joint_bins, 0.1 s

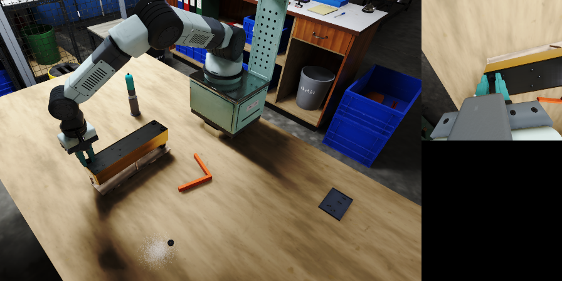R joints -11 60 -30 78 33 51 63, 580 -92 132, 0 0 -100, -100 0 0, 18. Camera 754 585 790, -55 -48 -68, -69 72 4

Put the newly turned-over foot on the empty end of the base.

128 128 128 128 128 128 128 39
